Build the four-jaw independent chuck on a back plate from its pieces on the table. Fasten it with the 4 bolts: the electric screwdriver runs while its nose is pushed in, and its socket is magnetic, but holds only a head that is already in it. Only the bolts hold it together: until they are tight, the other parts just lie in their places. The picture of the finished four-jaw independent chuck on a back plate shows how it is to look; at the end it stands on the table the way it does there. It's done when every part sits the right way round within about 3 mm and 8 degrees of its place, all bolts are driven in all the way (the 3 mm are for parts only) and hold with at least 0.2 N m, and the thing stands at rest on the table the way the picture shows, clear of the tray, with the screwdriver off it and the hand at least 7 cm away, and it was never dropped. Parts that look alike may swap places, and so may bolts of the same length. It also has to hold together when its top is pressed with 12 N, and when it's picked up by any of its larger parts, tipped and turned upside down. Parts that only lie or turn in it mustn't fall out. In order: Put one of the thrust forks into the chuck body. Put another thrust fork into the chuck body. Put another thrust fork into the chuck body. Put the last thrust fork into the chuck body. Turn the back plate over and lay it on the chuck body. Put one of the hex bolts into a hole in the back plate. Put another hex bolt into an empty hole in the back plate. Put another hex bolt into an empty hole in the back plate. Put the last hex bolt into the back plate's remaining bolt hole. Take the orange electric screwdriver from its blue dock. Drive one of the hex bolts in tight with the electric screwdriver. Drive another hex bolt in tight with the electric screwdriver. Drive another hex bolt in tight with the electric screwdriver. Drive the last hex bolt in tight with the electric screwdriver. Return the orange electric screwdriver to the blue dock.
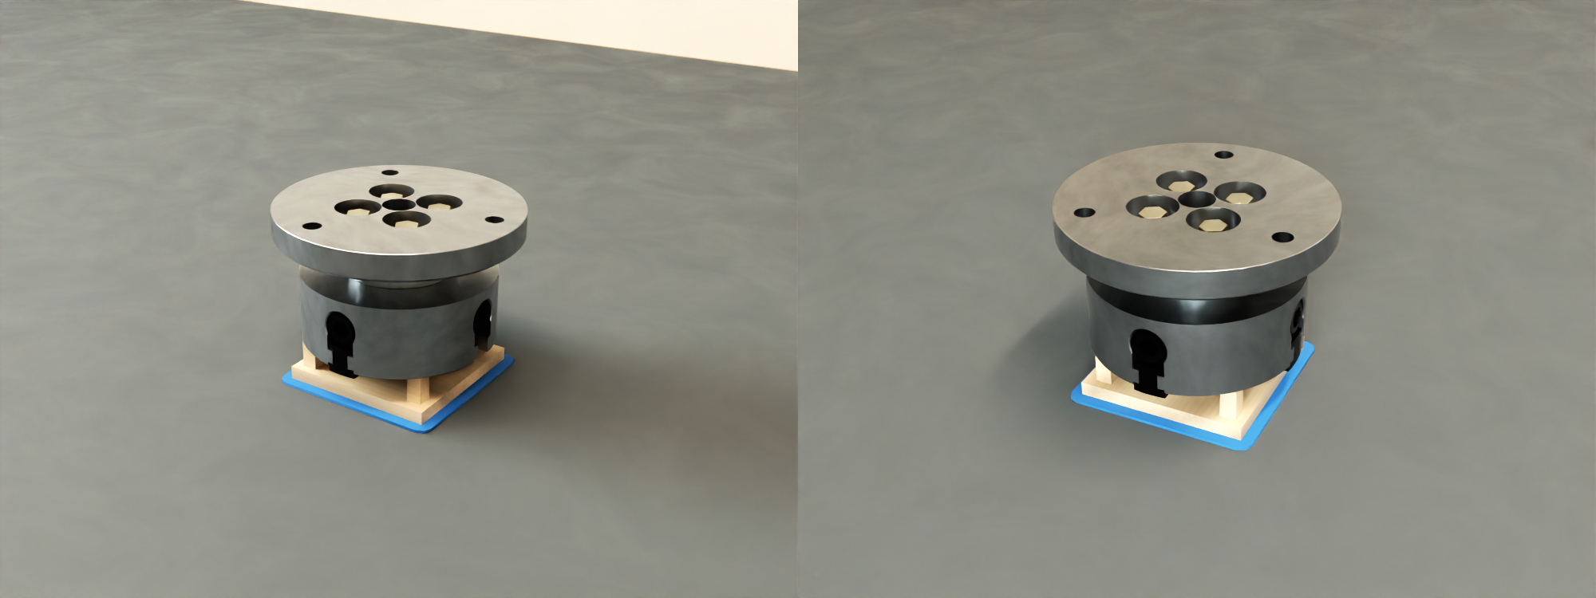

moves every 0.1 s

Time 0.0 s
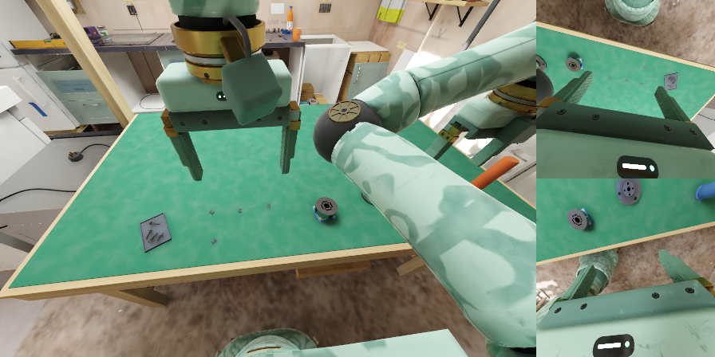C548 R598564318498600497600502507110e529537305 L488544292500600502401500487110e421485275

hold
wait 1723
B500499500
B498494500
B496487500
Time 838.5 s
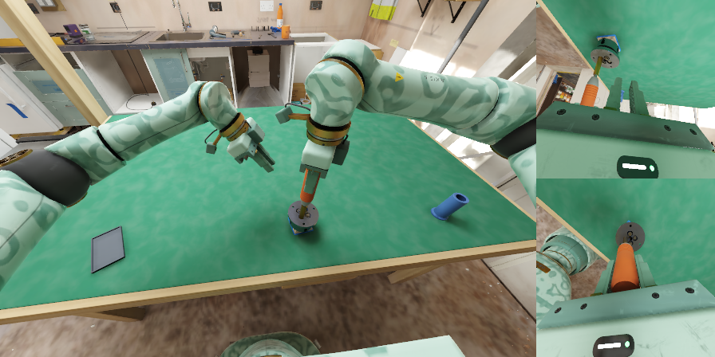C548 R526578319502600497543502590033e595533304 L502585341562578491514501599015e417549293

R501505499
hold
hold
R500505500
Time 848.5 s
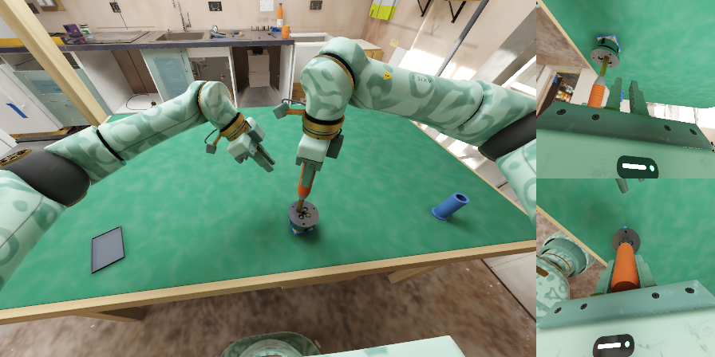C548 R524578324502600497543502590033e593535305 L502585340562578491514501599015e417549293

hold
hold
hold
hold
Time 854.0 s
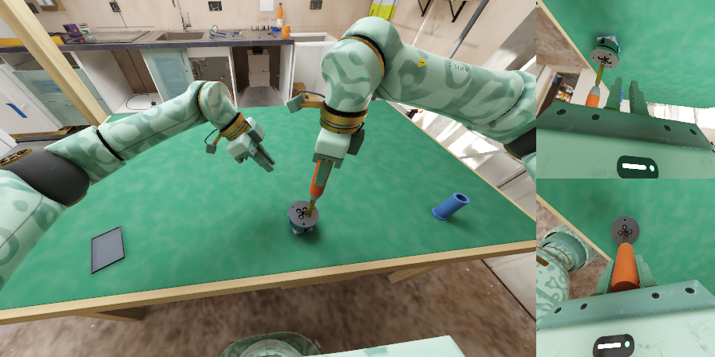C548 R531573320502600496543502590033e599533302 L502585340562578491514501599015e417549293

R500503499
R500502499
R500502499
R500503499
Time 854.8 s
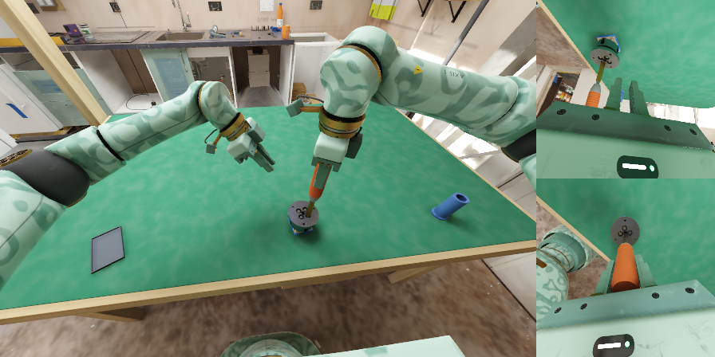C548 R531575320502600497543502590033e599534302 L502585340562578491514501599015e417549293

R501504499
R501504499
R500504499
R500503499
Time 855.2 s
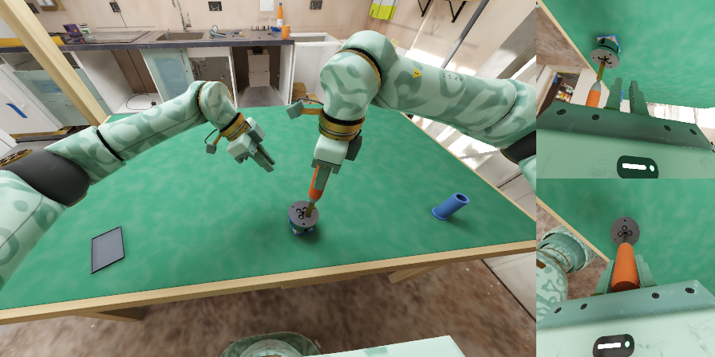C548 R531576320502600497543502590033e599534302 L502585340562578491514501599015e417549293

R500503499
R500504499
hold
R500504499
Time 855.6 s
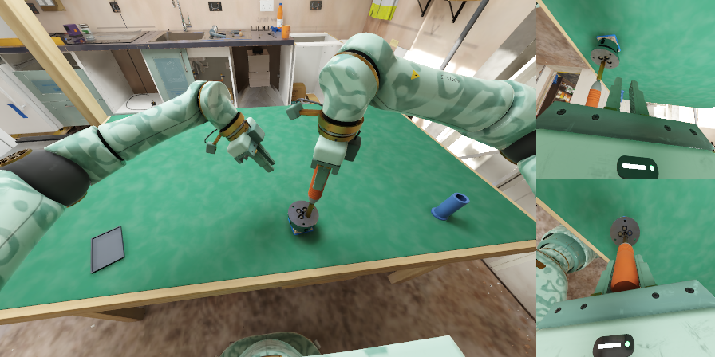C548 R531577320502600497543502590033e599535302 L502585340562578491514501599015e417549293

hold
R500504499
R501504499
R501504499
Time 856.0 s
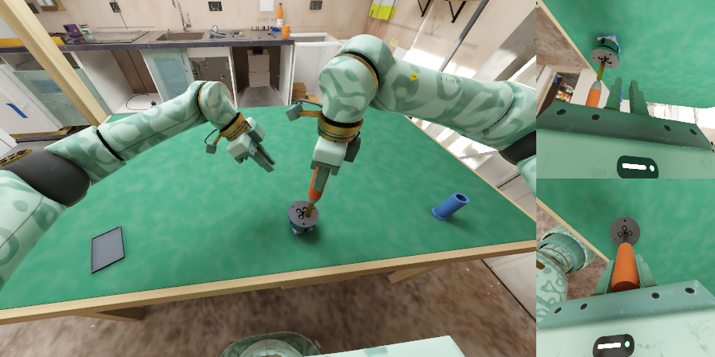C548 R531577320502600497543502590033e599535302 L502585340562578491514501599015e417549293

R500504499
R500504499
R500505499
hold
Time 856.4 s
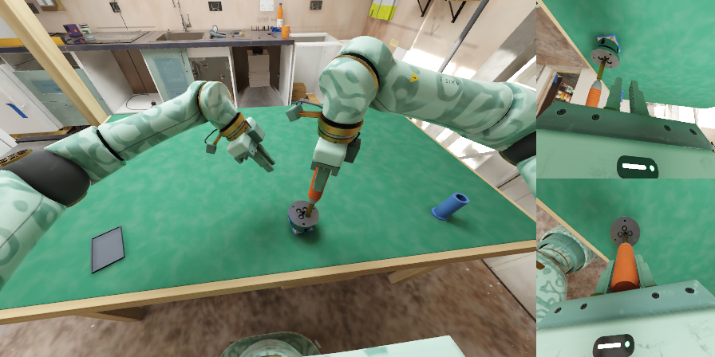C548 R531578320502600497543502590033e599535302 L502585340562578491514501599015e417549293

hold
hold
hold
hold
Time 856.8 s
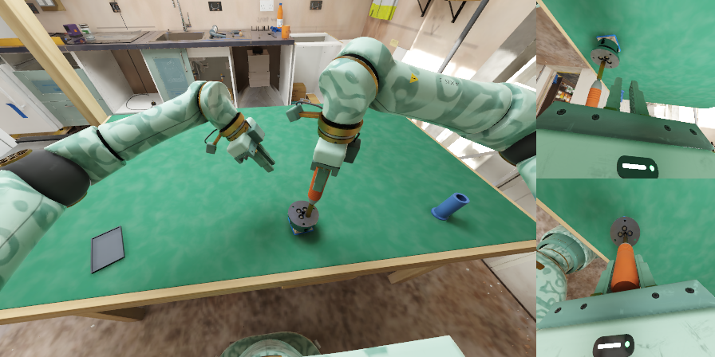C548 R531578320502600497543502590033e599535302 L502585340562578491514501599015e417549293

R500505499
hold
hold
hold
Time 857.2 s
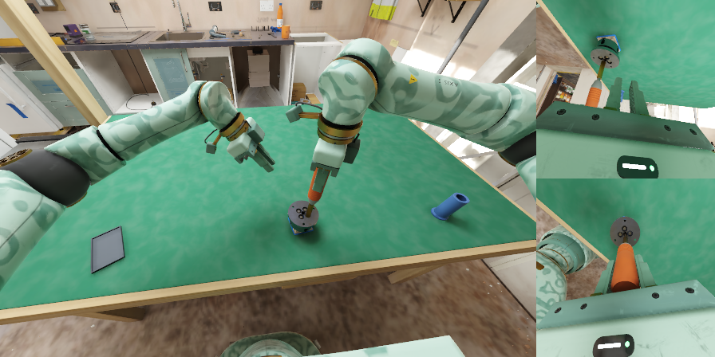C548 R531578320502600497543502590033e599536302 L502585340562578491514501599015e417549293

hold
R500505499
hold
hold
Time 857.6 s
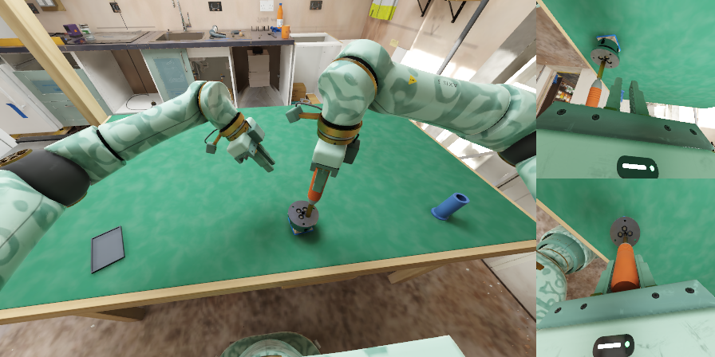C548 R531578320502600497543502590033e599536302 L502585340562578491514501599015e417549293

hold
hold
hold
Re499511501
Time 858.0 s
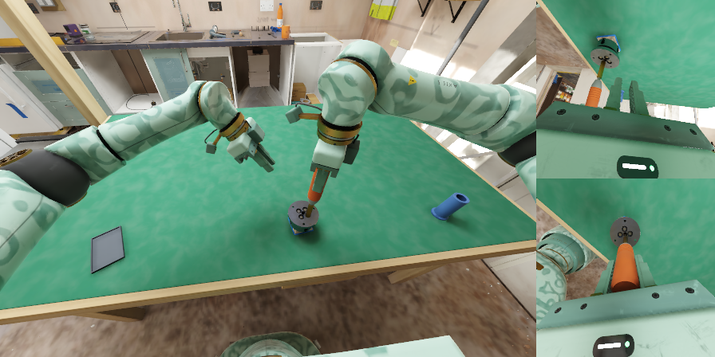C548 R530578320502600497542502591033e599536302 L502585340562578491514501599015e417549293

hold
R501505499
hold
hold
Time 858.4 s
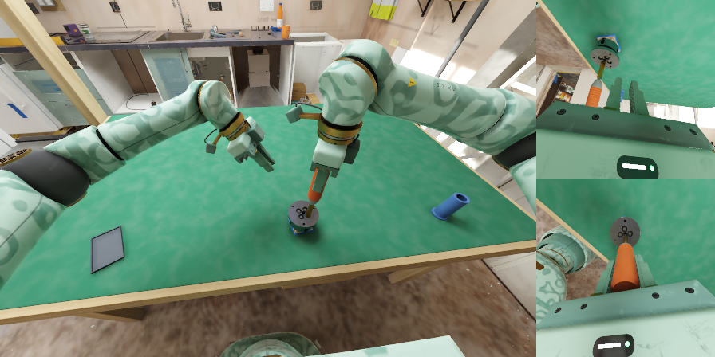C548 R531578320502600497543502590033e599538302 L502585340562578491514501599015e417549293

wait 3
R501506499
hold
hold
R500505499
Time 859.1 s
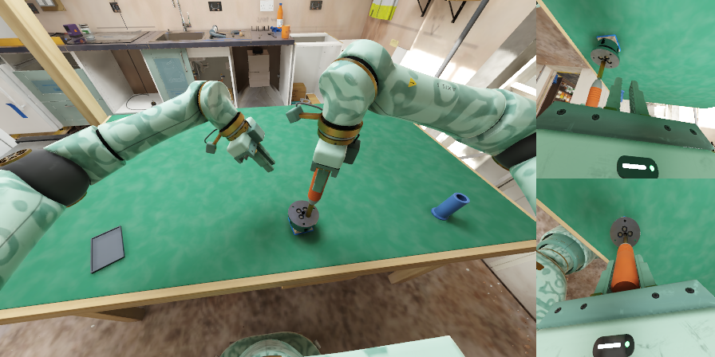C548 R531578320501600497543502590033e599538302 L502585340562578491514501599015e417549293

hold
hold
R501505499
hold
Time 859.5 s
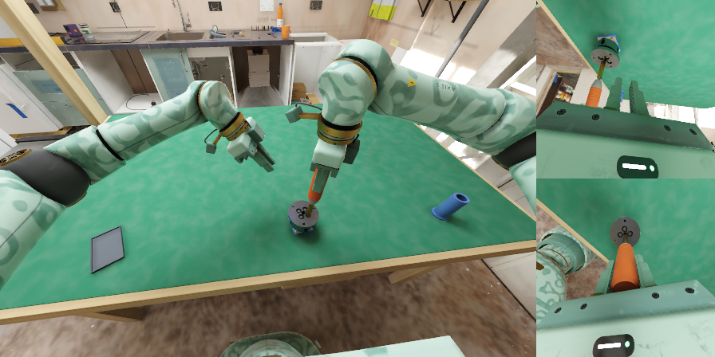C548 R531578320502600497543502590033e599538302 L502585340562578491514501599015e417549293

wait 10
R500503499
R500499499
R501492499
R503483498
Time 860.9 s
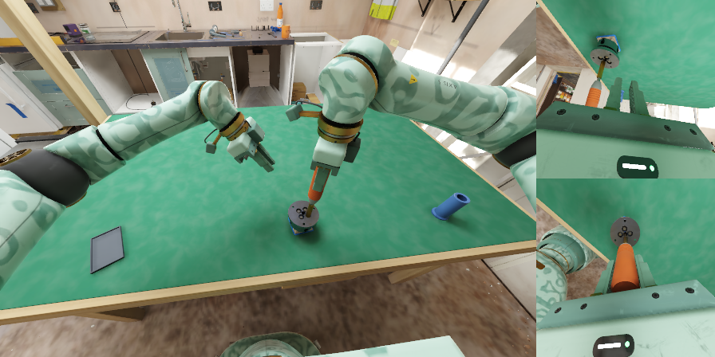C548 R531577320502600497543502590033e599537302 L502585340562578491514501599015e417549293

R508474498500500499500
R514465500500500498500
R521461503501500498500
R528459505501500498500
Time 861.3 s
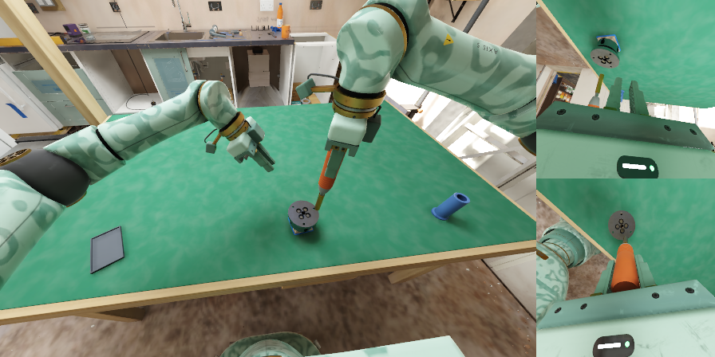C548 R536564320503600497543501590033e602528300 L502585340562578491514501599015e417549293

R534460504502500498500
R538462503502500497500
R542464503502500497500
R545466504501500497500
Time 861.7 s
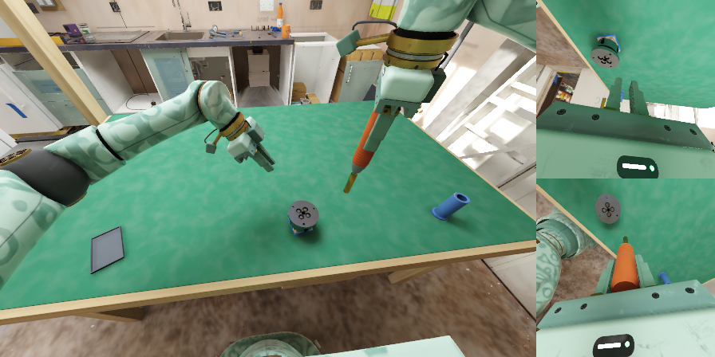C548 R551549322507600499543498590033e611517291 L502585340562578491514501599015e417549293

R548470505501500497500
R550477505
R552482506501501498500e521488468
R553484506501501498500
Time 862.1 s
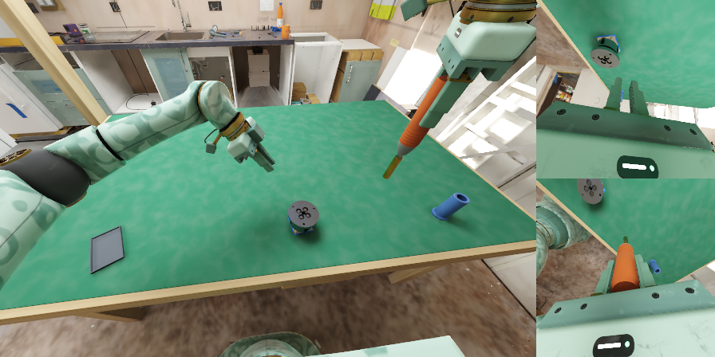C548 R572539324509600500543496590033e620511278 L502585340562578491514501599015e417549293

R553486506
R552492505500500498500
R552497504
R552501502500501499500
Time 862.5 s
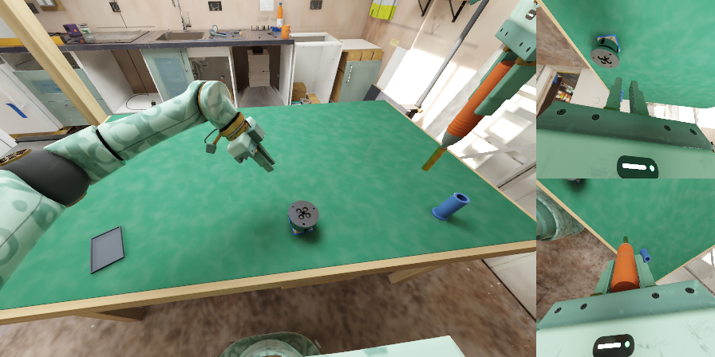C548 R593536327510599500543495590033e626510268 L502585340562578491514501599015e417549293

R554504502500501500500
R553509503499500501500
R551514505499500501500
R550519504499500501500
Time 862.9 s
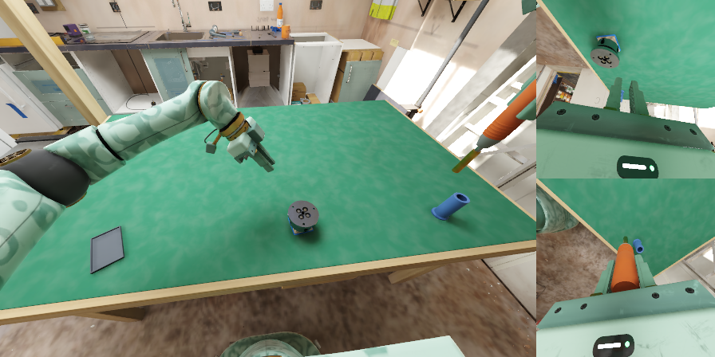C548 R615540328508600499544497590033e631515261 L502585340562578491514501599015e417549293

R548523503499500501500
R546526502499500502500
R544531503499500502500
R537533503499499502500
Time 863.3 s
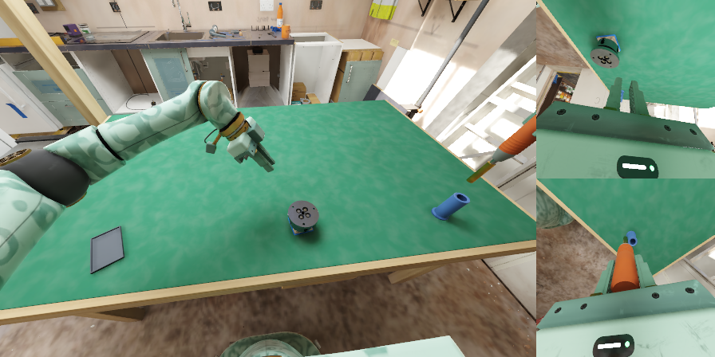C548 R634551330504600498544500590033e633522258 L502585340562578491514501599015e417549293

R529535502499499502500
R521536501
R514536501500500500500
R508535501
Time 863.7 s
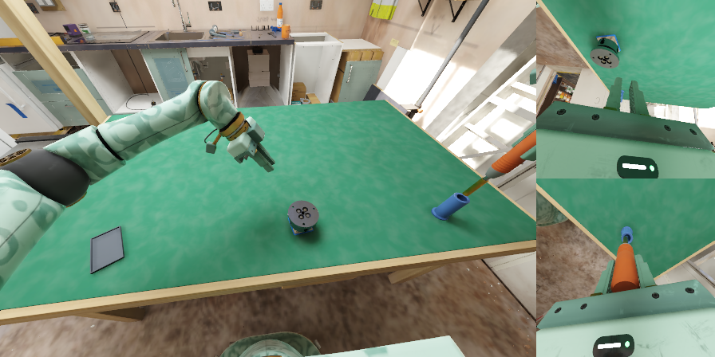C548 R643566331502600497543502590033e635528257 L502585340562578491514501599015e417549293

R504534501
R502534500
R501532500
R501528499
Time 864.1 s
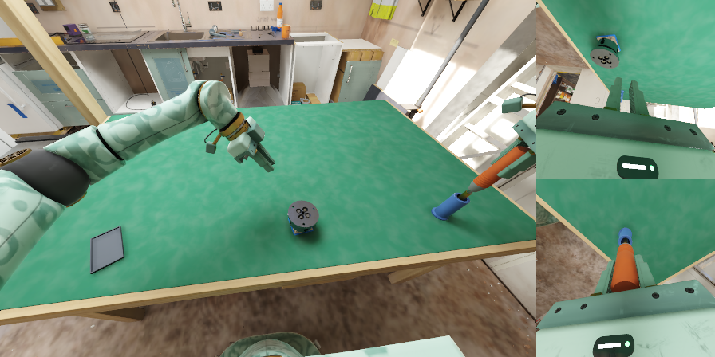C548 R644581331502600497543502590033e636532256 L502585340562578491514501599015e417549293

R501522499
R500516499
R499509499
R499504499
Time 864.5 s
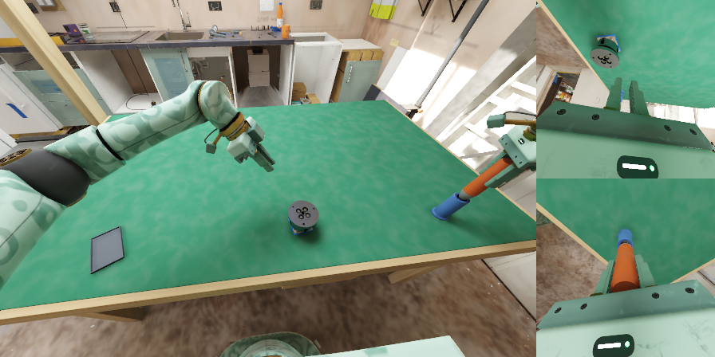C548 R645588331502600497543502590033e636534255 L502585340562578491514501599015e417549293

hold
hold
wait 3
R500498500500500501500
hold
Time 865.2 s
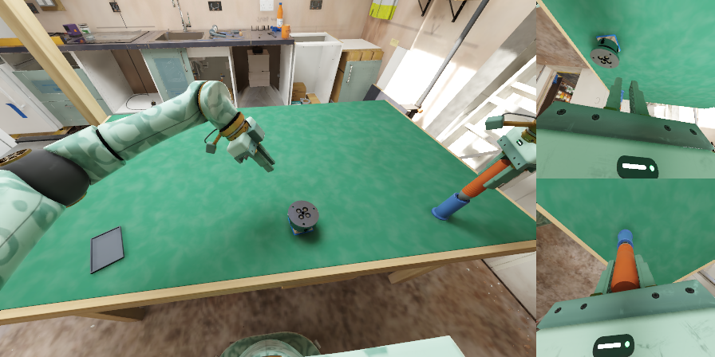C548 R645589331502600497543502590033e636534256 L502585340562578491514501599015e417549293

hold
R499501499
R499503499
R499504499
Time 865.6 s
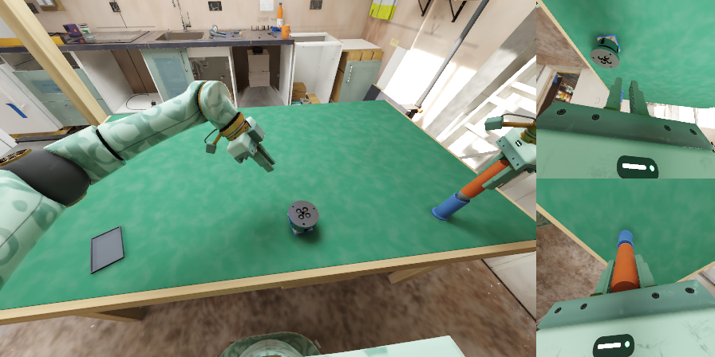C548 R645590331501600497543502590033e636534256 L502585340562578491514501599015e417549293

R499504499
R499504500501500500500
R500498500500500500500
R500498500
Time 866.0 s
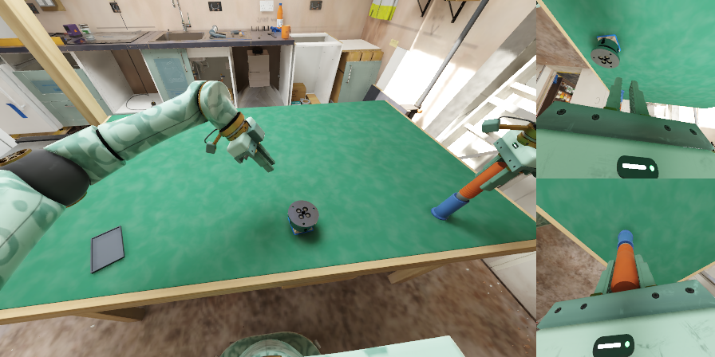C548 R645591331502600497543502590033e636534256 L502585340562578491514501599015e417549293

hold
hold
hold
hold
hold
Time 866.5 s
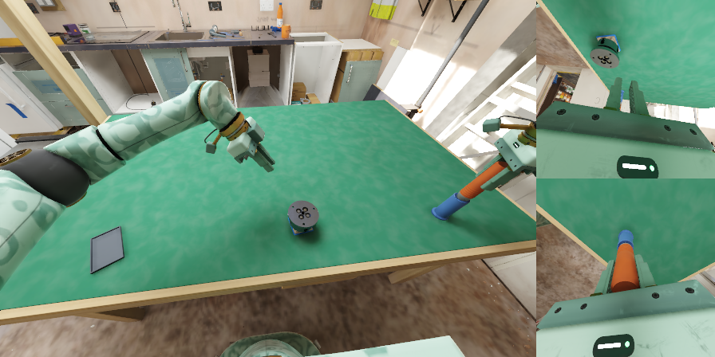C548 R645591331502600496543503590033e636534256 L502585340562578491514501599015e417549293

R499499500501500500519
hold
hold
hold
R500498499
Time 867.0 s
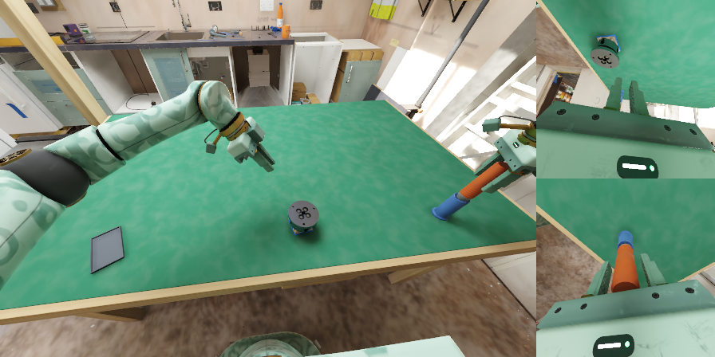C548 R644591332502600497543502590052e636534256 L502585340562578491514501599015e417549293

R500494499
R500487499
R500479499
R500472499
